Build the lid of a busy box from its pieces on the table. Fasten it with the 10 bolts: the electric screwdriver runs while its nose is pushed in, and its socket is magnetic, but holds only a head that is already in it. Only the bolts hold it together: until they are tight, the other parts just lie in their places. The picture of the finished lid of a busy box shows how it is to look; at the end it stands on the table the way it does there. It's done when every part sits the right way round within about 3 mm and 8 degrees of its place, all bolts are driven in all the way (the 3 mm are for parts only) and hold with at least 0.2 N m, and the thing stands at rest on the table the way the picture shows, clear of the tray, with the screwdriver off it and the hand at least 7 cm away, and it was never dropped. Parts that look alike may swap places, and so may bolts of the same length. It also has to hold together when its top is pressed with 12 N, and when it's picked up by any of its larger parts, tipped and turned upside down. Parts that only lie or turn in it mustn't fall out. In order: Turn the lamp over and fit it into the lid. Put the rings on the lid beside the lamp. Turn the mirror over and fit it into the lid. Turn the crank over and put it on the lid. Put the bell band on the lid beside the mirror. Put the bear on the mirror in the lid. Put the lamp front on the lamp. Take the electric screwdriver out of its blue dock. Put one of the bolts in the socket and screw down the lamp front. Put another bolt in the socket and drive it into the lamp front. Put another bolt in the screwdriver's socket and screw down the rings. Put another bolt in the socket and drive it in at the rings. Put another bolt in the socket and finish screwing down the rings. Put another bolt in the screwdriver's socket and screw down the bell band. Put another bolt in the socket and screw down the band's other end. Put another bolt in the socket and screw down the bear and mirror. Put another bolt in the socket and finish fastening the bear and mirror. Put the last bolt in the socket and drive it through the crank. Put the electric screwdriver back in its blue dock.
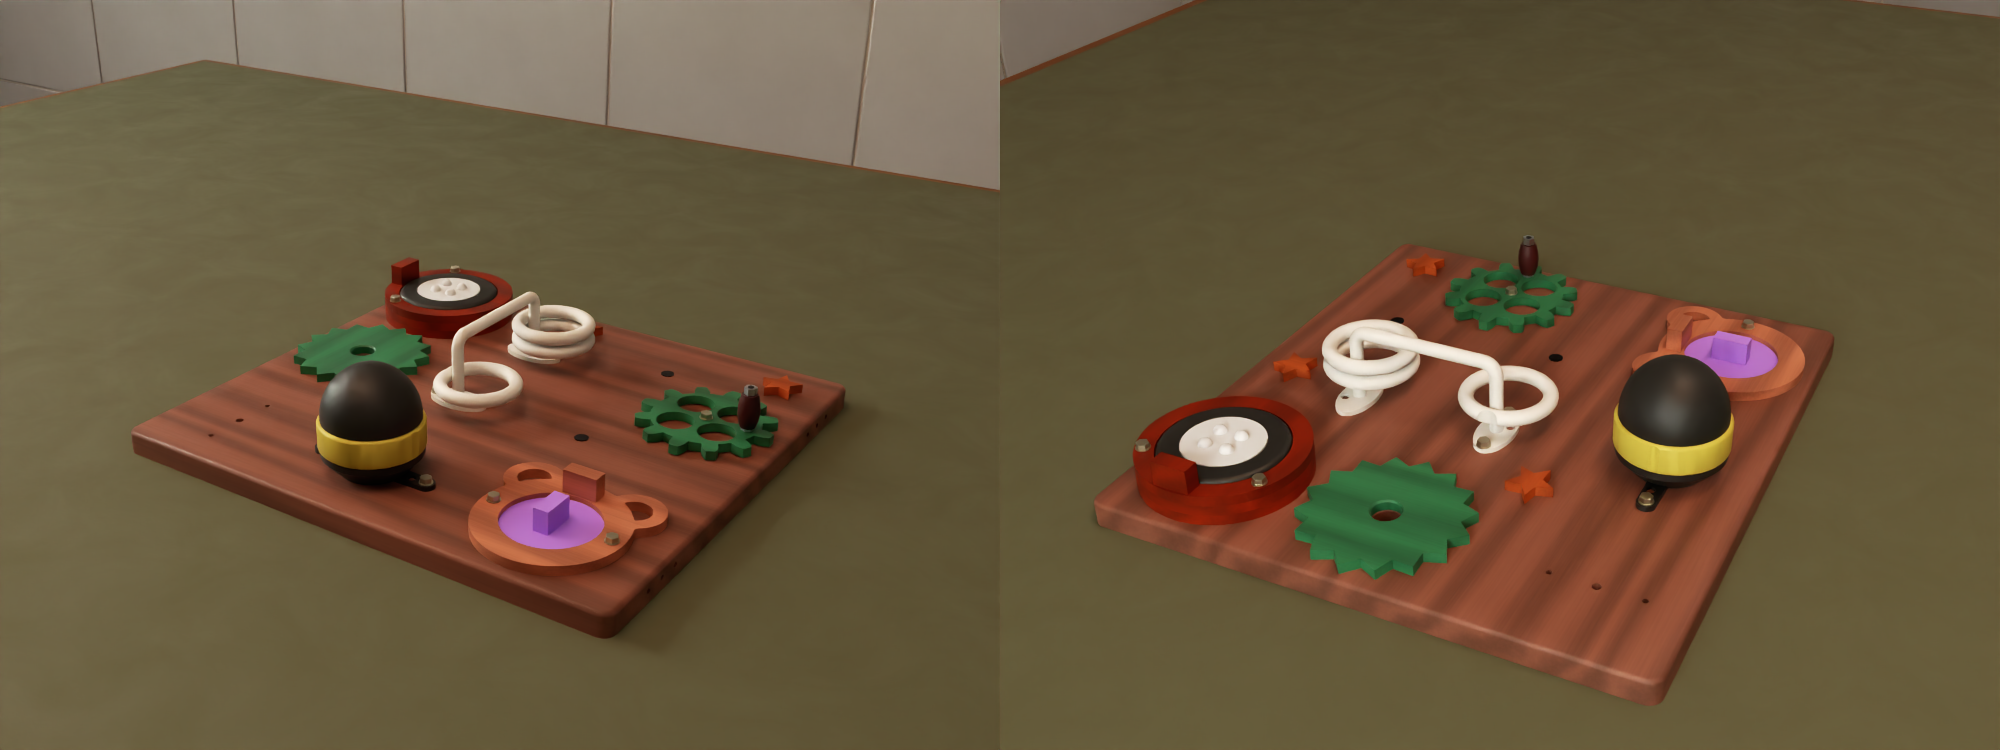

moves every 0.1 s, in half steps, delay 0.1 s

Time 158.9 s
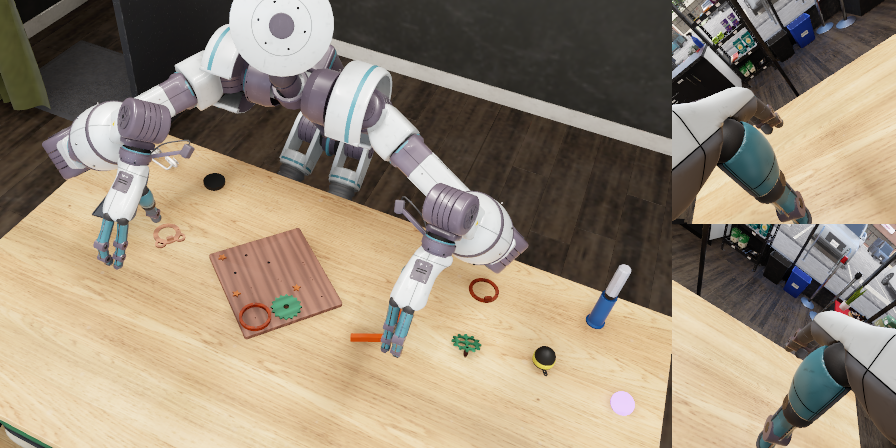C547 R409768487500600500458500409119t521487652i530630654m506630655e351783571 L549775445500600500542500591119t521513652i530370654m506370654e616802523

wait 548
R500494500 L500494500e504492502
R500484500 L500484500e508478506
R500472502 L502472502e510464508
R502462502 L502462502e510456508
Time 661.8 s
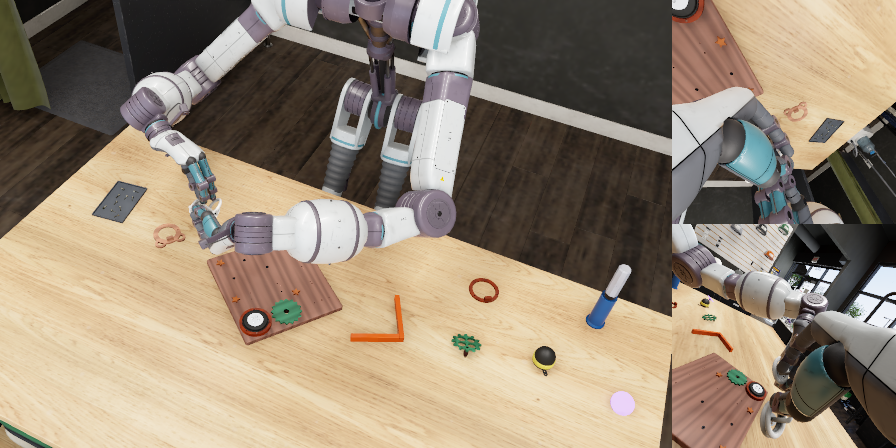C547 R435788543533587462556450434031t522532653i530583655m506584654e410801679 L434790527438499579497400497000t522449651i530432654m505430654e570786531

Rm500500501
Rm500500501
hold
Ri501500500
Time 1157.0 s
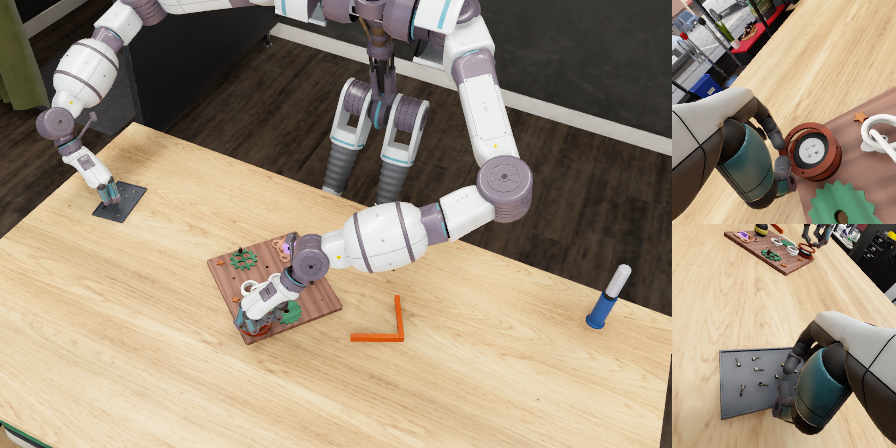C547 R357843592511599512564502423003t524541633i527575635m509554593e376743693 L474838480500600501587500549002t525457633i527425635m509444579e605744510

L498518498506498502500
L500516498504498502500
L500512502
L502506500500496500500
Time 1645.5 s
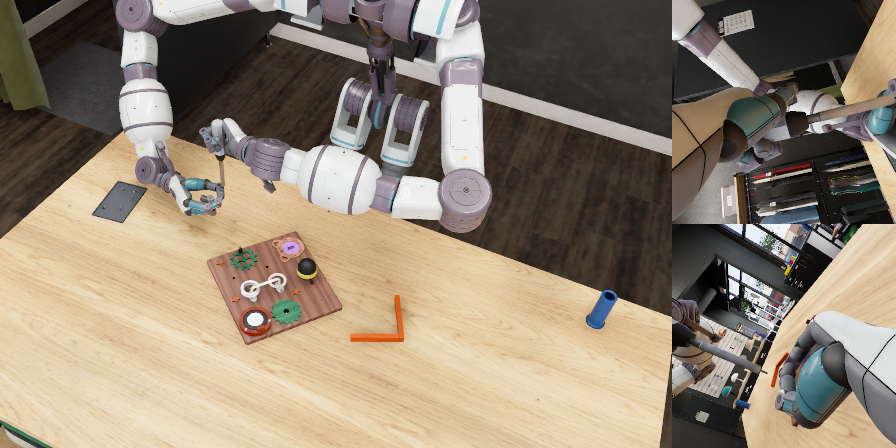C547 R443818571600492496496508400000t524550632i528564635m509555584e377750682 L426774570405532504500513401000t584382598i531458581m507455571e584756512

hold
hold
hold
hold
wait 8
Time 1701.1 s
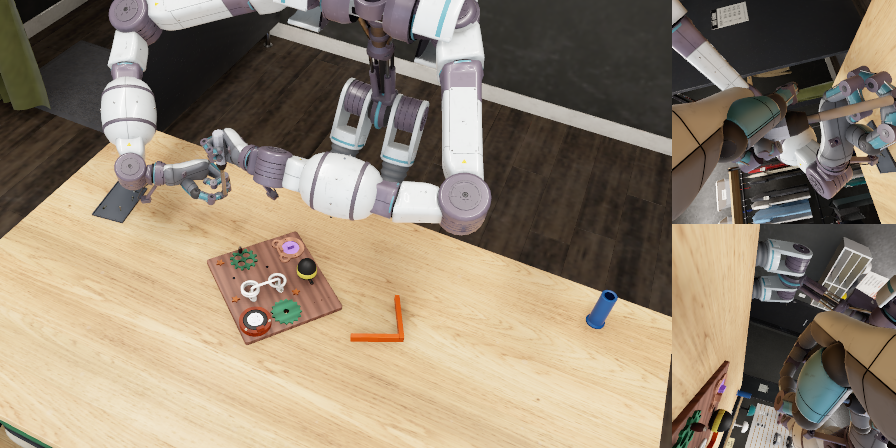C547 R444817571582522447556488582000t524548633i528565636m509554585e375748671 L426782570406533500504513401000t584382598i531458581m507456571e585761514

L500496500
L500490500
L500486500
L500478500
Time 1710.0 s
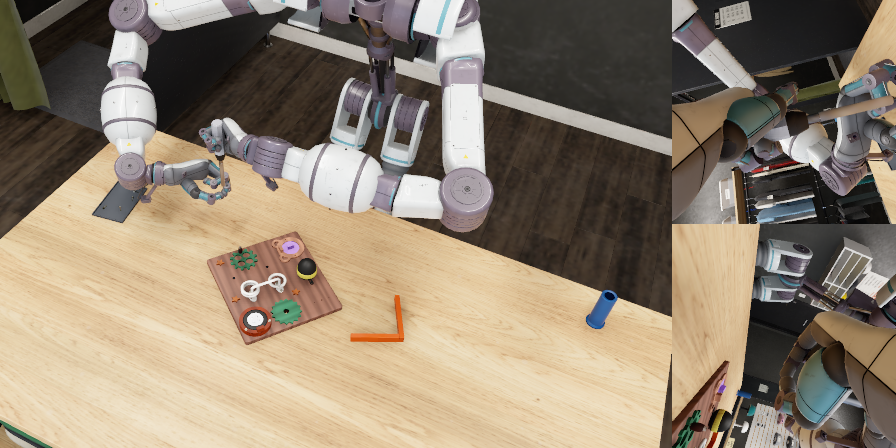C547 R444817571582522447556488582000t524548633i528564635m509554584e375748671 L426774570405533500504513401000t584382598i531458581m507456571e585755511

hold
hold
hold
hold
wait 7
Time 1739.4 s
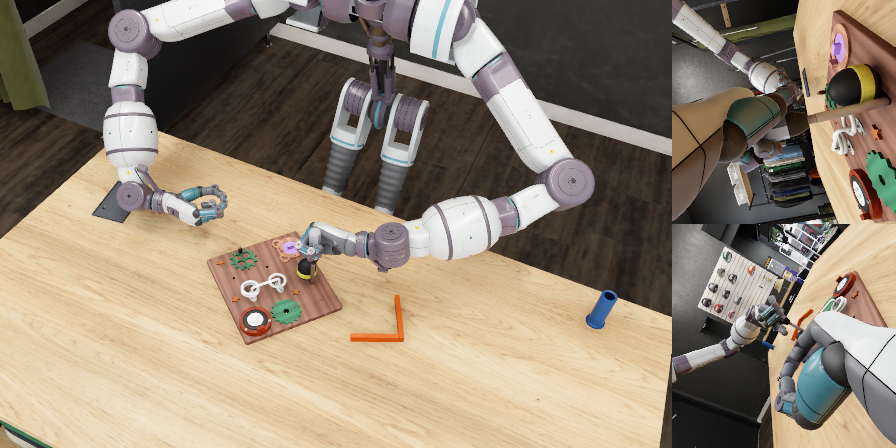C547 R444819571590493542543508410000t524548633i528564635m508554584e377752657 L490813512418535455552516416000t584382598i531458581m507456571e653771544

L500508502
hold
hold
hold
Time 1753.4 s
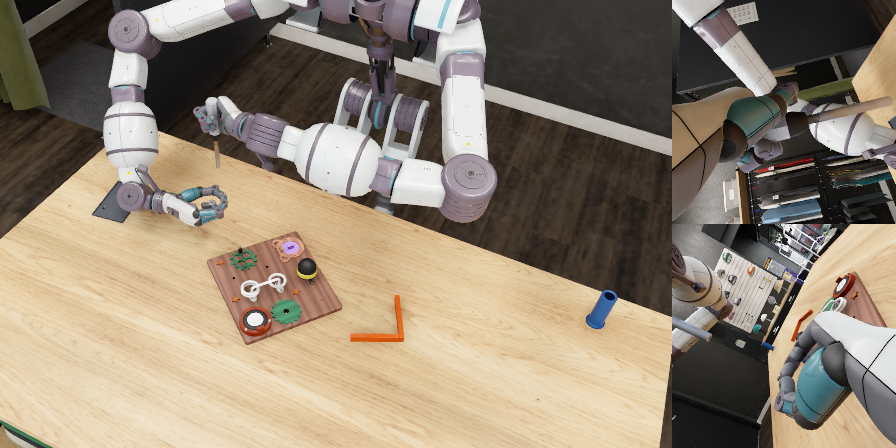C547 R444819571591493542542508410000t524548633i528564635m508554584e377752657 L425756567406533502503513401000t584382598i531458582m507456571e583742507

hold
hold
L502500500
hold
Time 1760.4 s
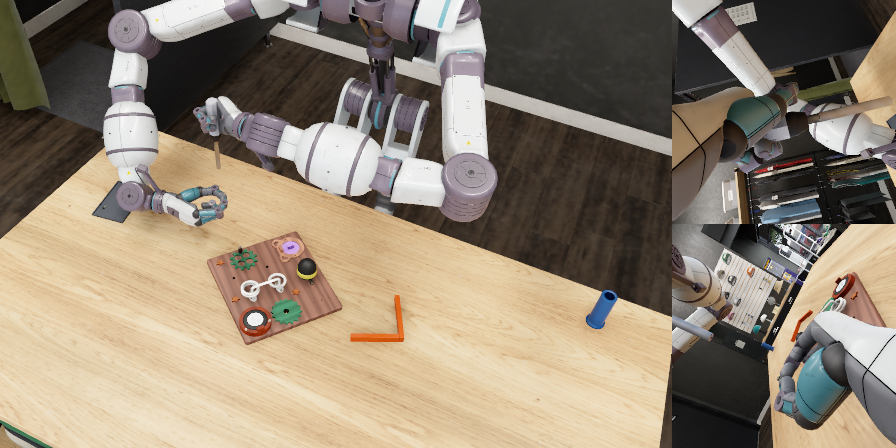C547 R444819571591493540541508409000t524548633i528564635m508554584e377751658 L425757567406534502503512401000t584382598i531458582m507456571e583742507

R498498504500520500500 L502540506
R498500504502528500500 L504556508
R498500506502532500500 L504564512
R498500506500534500500 L502564512500500500500
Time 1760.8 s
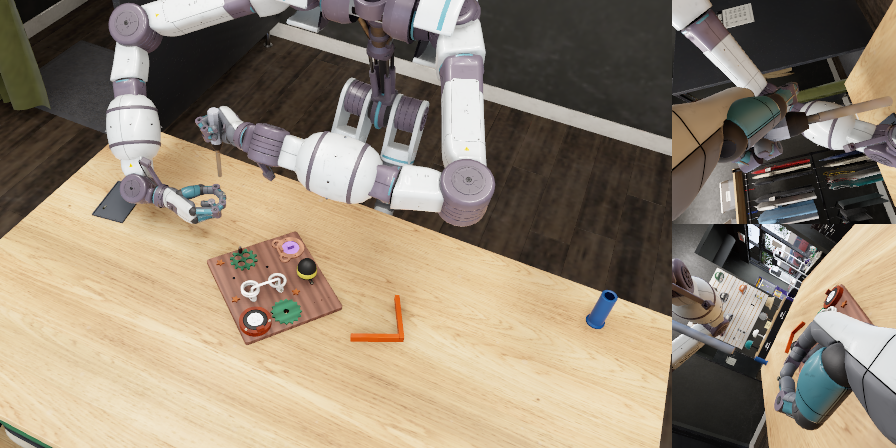C547 R444819571597493524525508403000t524548633i528564635m508554584e376750667 L425768569406534502503512401000t584382598i531458582m507456571e583750509

R498500506500536500500 L504558510
R498500504500536500500 L504544506
R500500504500536500500 L502528504
R500500504500532500500 L500512504
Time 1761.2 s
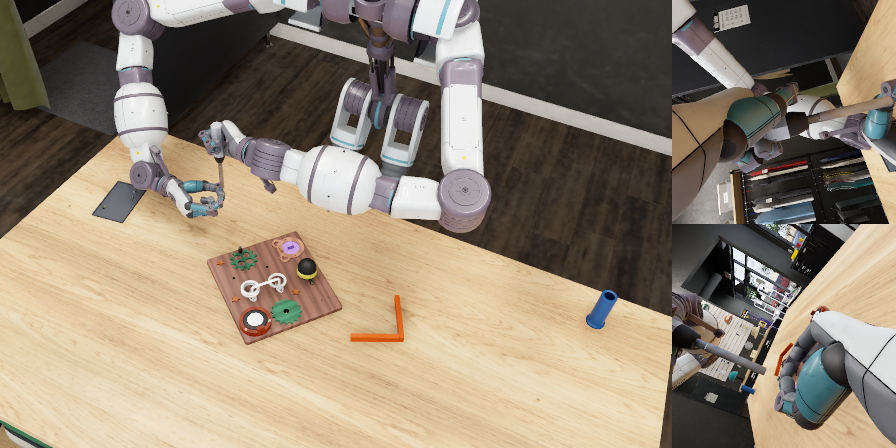C547 R444818571600493500501508400000t524548633i528564635m508554584e376749679 L426777570406533502503513401000t584382598i531458582m507456571e584757512

R500500504500530500500 L500504502
R500500500500522500500
R502502502500514500500
R502500500500508500500i500498499
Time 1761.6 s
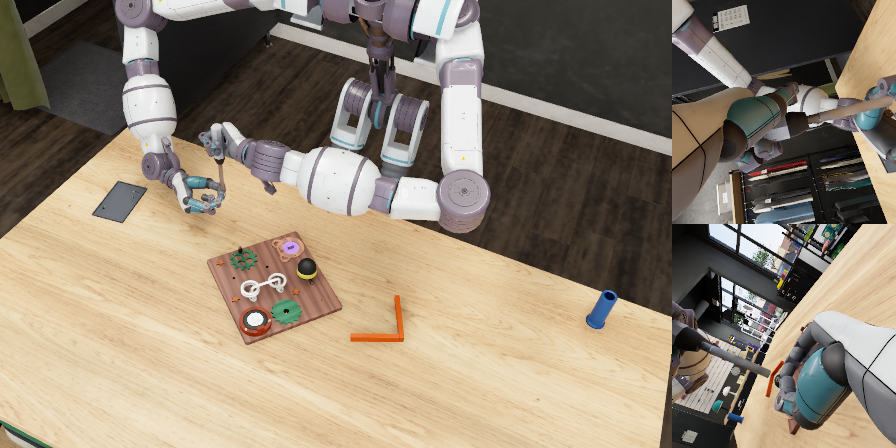C547 R443819570599493484485508401000t524549632i528565636m508554584e376748685 L426778571406533502503512401000t584382598i531458582m507456571e584757512

hold
Rt500501500
hold
hold
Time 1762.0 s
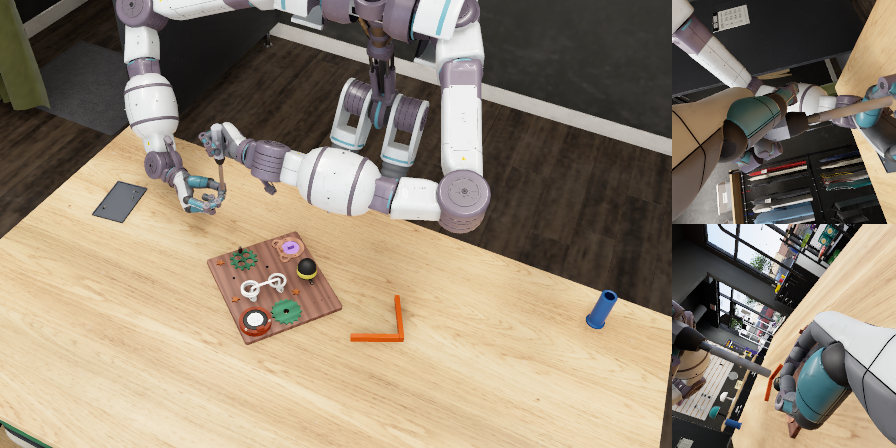C547 R444818570598493483483508402000t524549632i528565636m508554584e376748686 L426778571406533502503512401000t584382598i531458582m507456571e584757512

hold
R500500500
hold
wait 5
Ri501497498
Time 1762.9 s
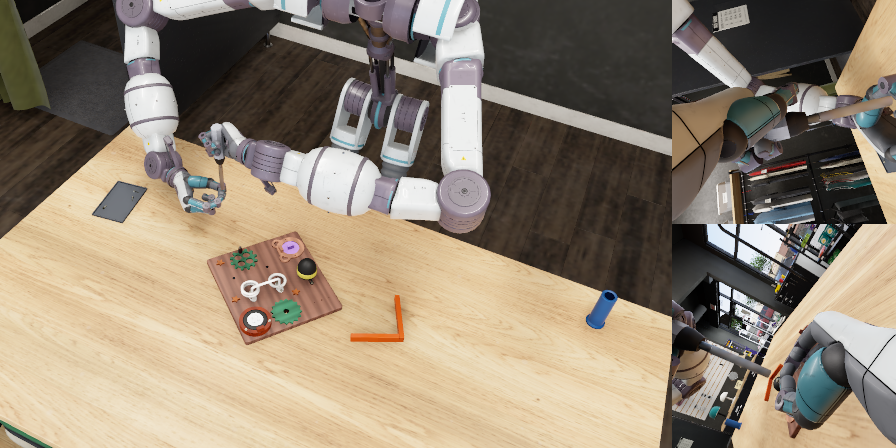C547 R444819570598493483483508402000t524549632i528565636m508554584e376748686 L426778571406533502503512401000t584382598i531458582m507456571e584757512

hold
hold
hold
hold
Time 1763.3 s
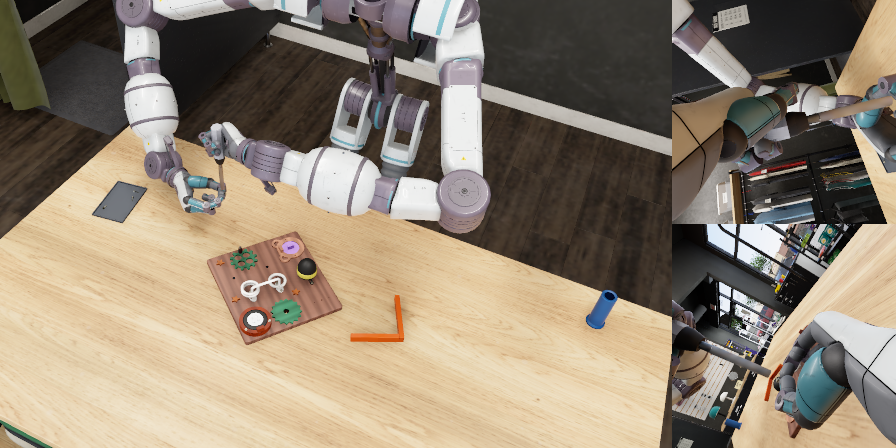C547 R444819570598493483483508402000t524549632i528564636m508554584e376748686 L426778571406533502503512401000t584382598i531458582m507456571e584757512

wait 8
Rt500501501
hold
hold
hold
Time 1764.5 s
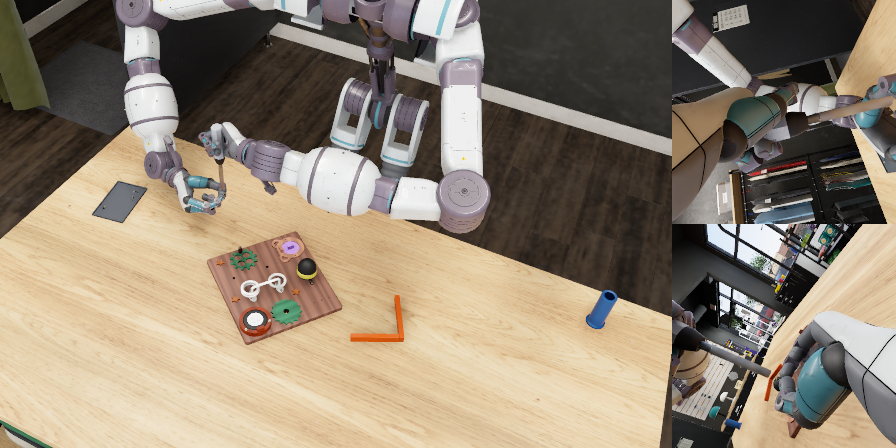C547 R444819570598493483483508402000t524549633i528564635m508554584e376748686 L426778571406533502503512401000t584382598i531458582m507456571e584757512

Rt500502499
hold
hold
hold
hold
Rt501503499
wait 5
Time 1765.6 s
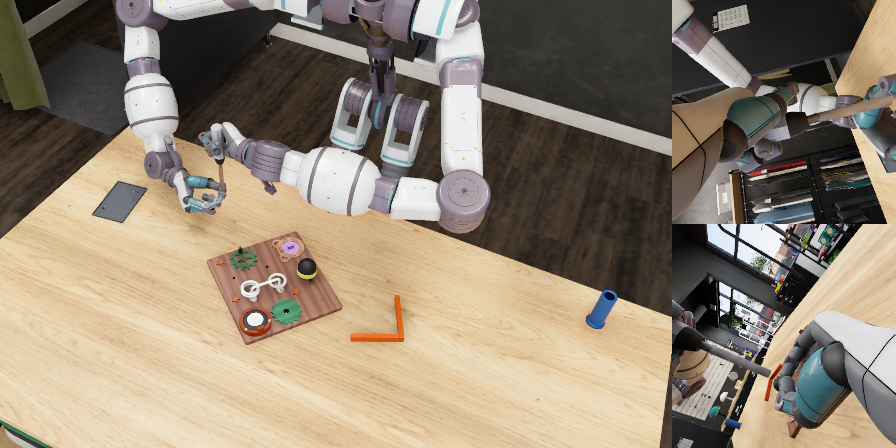C547 R444819570598493483483508402000t524549633i528564635m508554584e376748686 L426778571406533502503512401000t584382598i531458582m507456571e584757512

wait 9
Rt501502498i500498499
hold
hold
hold
hold
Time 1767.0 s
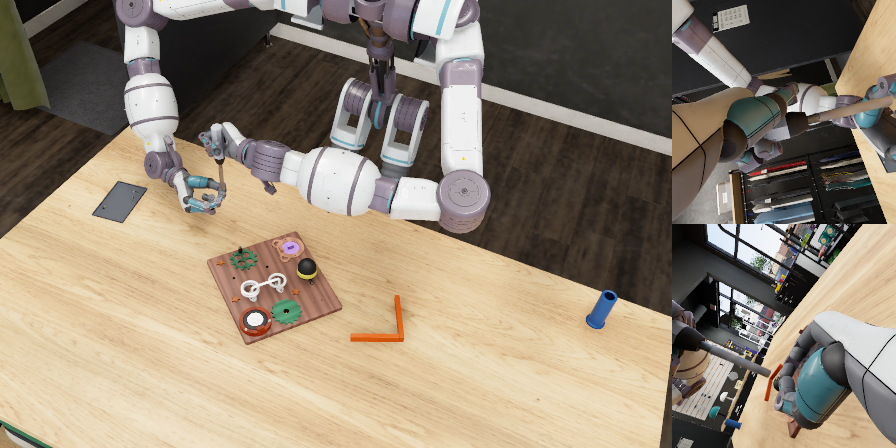C547 R444819570598493483483508402000t524549633i528564635m508554584e376748686 L426778571406533502503512401000t584382598i531458582m507456571e584757512

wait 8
L502500500502502500500
L504502500502506500500
L506504502500512498500
L506506502498516498500
L504508502500514498500
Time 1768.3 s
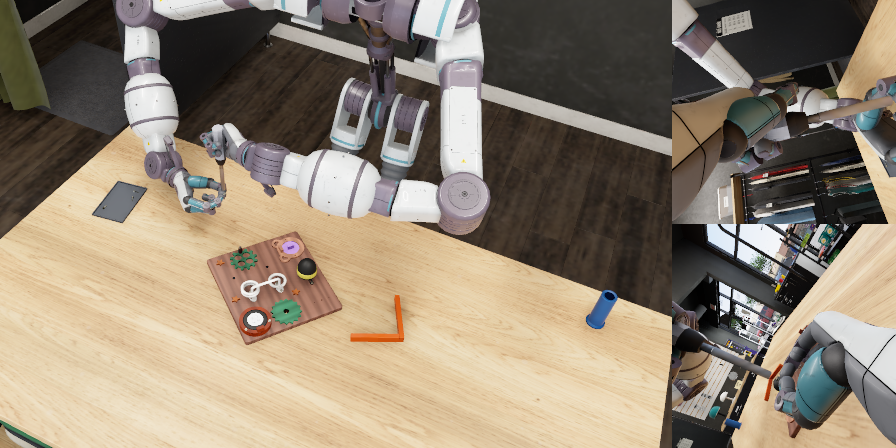C547 R444819570598493483483508402000t524549633i528564635m508554584e376748686 L427778571406533506498513401000t584382598i531458582m507456571e584760513

L502514502500510498500
L500510500
Rt501503499 L500506500
hold
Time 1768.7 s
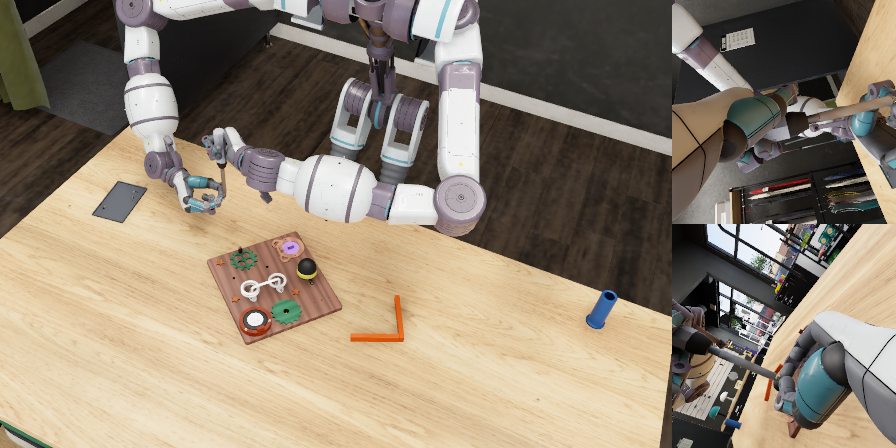C547 R444819570598493483483508402000t524549633i528564635m508554584e376748686 L427781571407533513491512401000t584382598i531458582m507456571e583763515

L502502500
hold
hold
R500498500
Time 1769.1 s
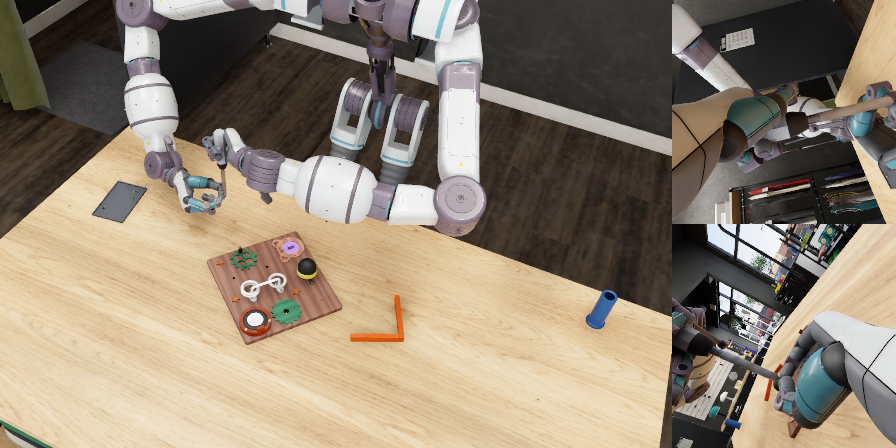C547 R444819570598493483483508402000t524549633i528564635m508554584e376748686 L427781571407533513491513401000t584382598i531458582m507456571e583764515

L500500502
Rt500503498
hold
hold
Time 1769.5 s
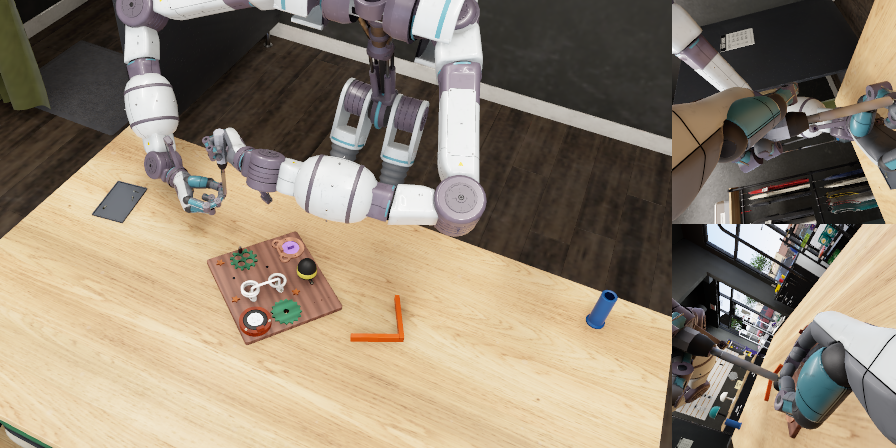C547 R444819570598493483483508402000t524549633i528564635m508554584e376748686 L427781572407534513491512401000t584382598i531458582m507456571e583763515

hold
Rt500502499 L498502500
hold
hold
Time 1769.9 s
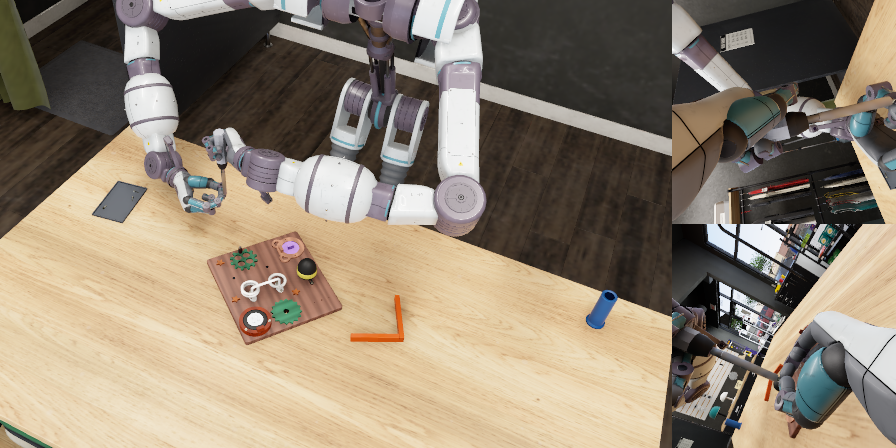C547 R444819570598493483483508402000t524549633i528564635m508554584e376748686 L427781572407534513491512401000t584382598i531458582m507456571e583763515

hold
L502502500
L502504500
hold
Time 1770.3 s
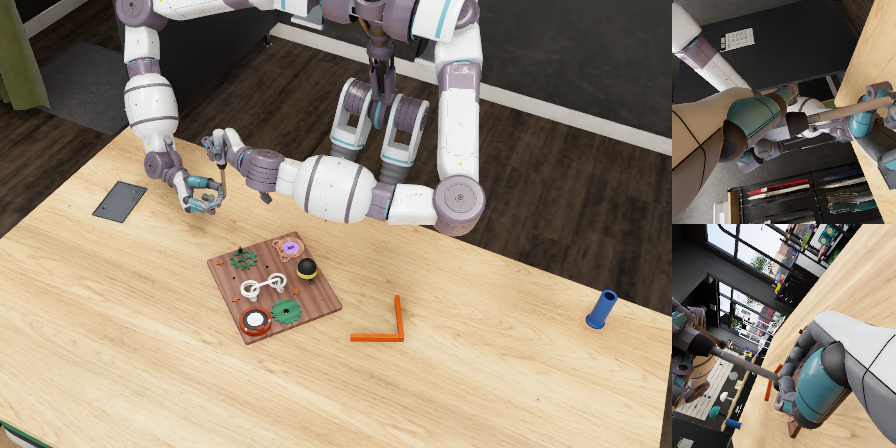C547 R444819570598493483483508402000t524549633i528564636m508554584e376748686 L427781572407534513491513401000t584382598i531458582m507456571e583763515

hold
L500498500
Rt501502499 L500494500
L500488500
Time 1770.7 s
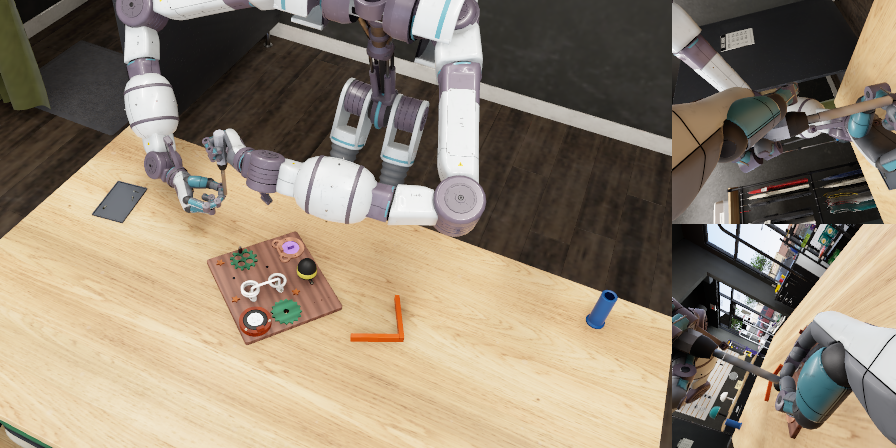C547 R444818570598493483483508402000t523549633i528565636m508554584e376748686 L427782572407534513491513401000t584382598i531458582m507456571e583764515

L500484500
L500480500500502500500
L500476500
R500502500 L500472500
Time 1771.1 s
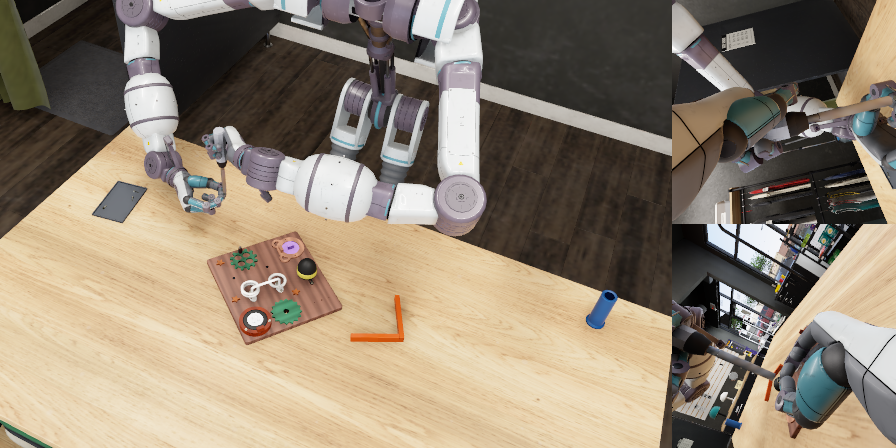C547 R444818570598493483483508402000t524549633i528565636m508554584e376748686 L427779572407533513490513401000t584382598i531458582m507456571e583762514

L500472500
L502482500
hold
hold
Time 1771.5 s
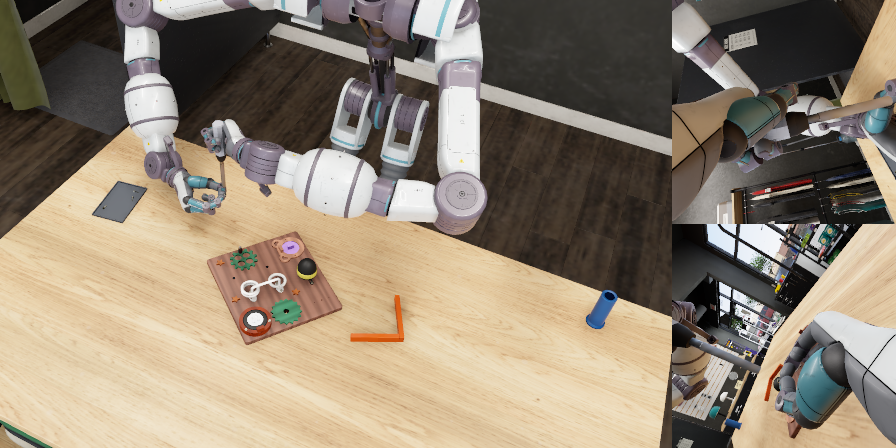C547 R444819570598493483483508402000t524549633i528565636m508554584e376748686 L427774572407533513490513401000t584382598i531458582m507456571e583760513

hold
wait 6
Rt501501500
hold
Ri501497498
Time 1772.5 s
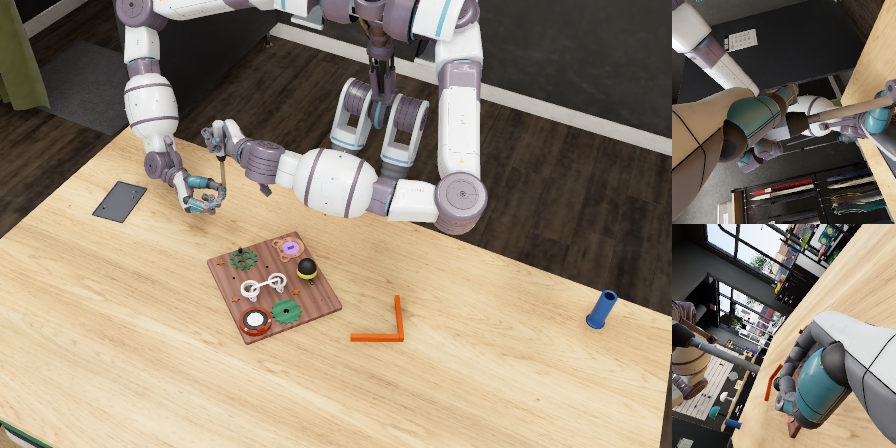C547 R444819570598493483483508402000t524549633i528565636m508554584e376748686 L427774572407533513490513401000t584382598i531458582m507456571e583760513

hold
hold
hold
hold
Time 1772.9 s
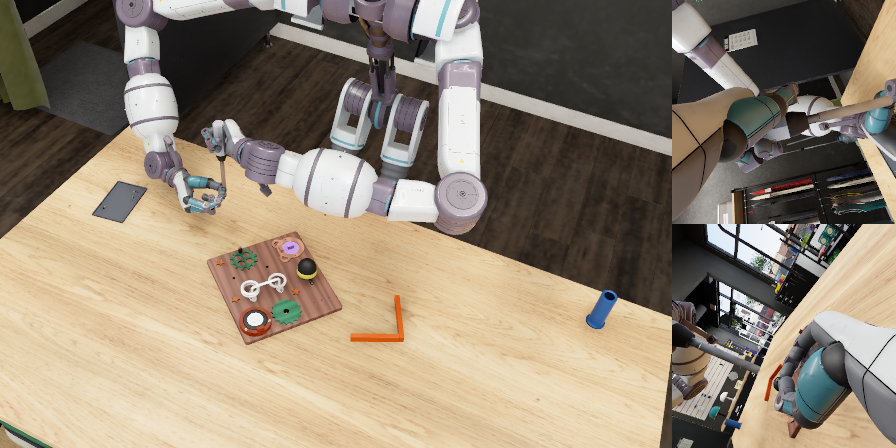C547 R444819570598493483483508402000t524548634i528564636m508554584e376748686 L427774572407533513490513401000t584382598i531458582m507456571e583760513

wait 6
Rt501502499
hold
hold
hold
hold
hold
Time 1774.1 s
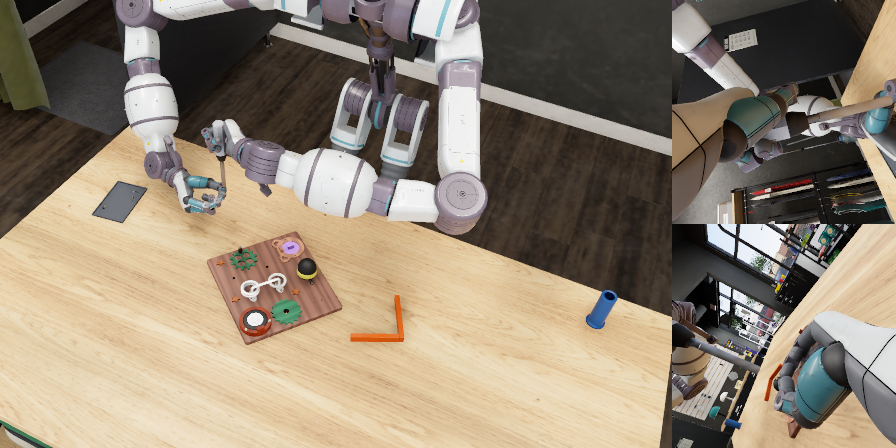C547 R444819570598493483483508402000t525548633i528564635m508554584e376748686 L427774572407533513490513401000t584382598i531458582m507456571e583760513

hold
Rt500502499
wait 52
R500500500500498500500
R500500500500494500500
R500500498500488500500
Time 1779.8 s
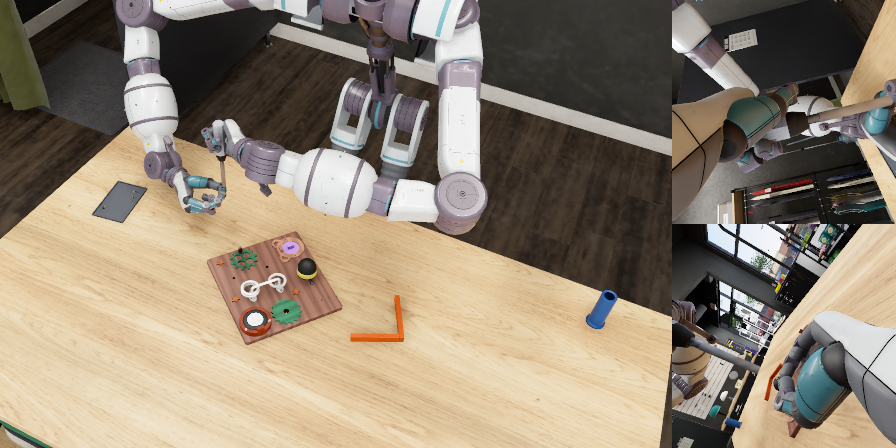C547 R444819570598493484484508402000t525549633i528564635m508554584e376748686 L427774572407533513490513401000t584382598i531458582m507456571e583760513

R500500498500480500500
R500498496500474500500e496500456
R500500496500468500500
R500498494500466500500
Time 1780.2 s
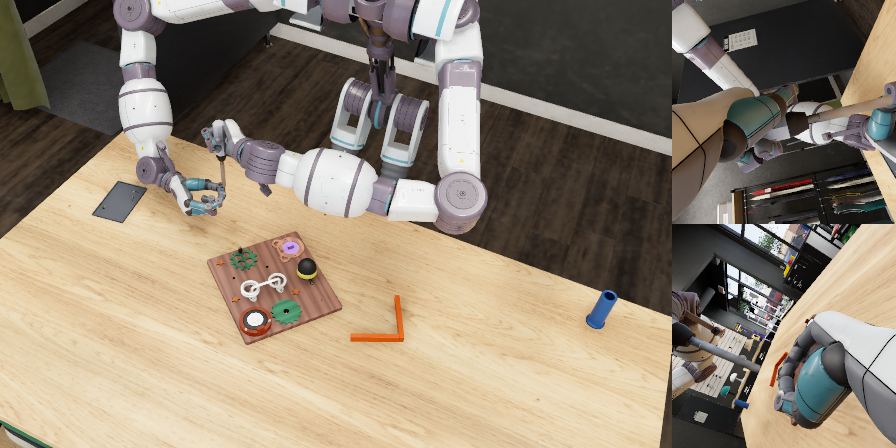C547 R444818571600493501502508400000t525549633i528564635m508554584e376748678 L427774572407533513490512401000t584382598i531458582m507456571e583760514

R500502496500468500500 L500500500
R500500498500474500500
R500500498500482500500
R500498498500490500500
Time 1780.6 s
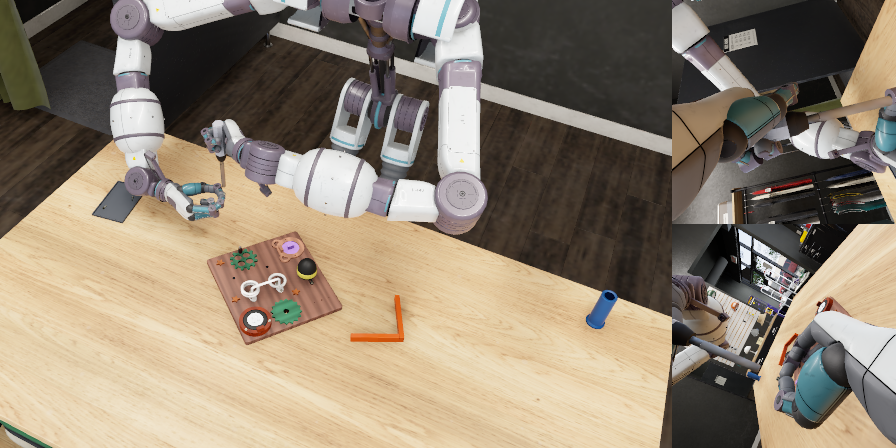C547 R444819571598493518519508402000t525549633i528564635m508554584e376749671 L427774571407533513490513401000t584382598i531458582m507456571e583760514

R500500500
hold
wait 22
Ri500498499
hold
